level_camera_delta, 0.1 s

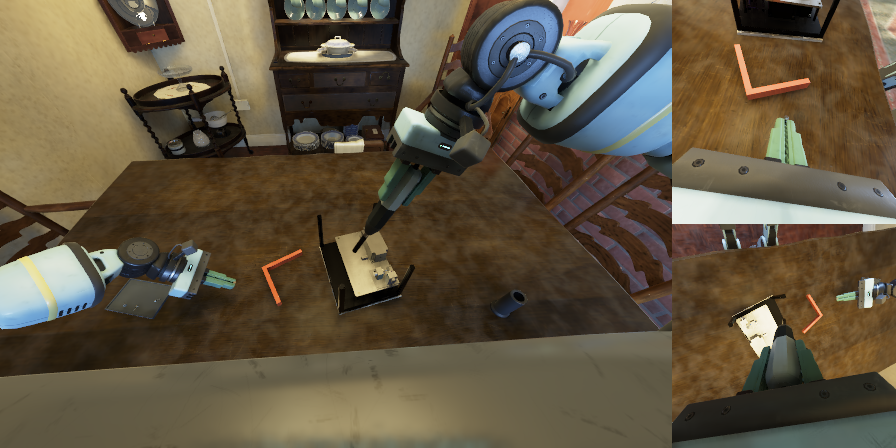R 100 254 278, -34 94 -3, -94 -34 -7, 33. L -289 568 268, 71 70 4, 4 2 -100, 2. Base. Camera 634, 0 77 64, 100 0 0

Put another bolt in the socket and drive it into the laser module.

R459518499500500506490 L509498501498498498498 B500500500
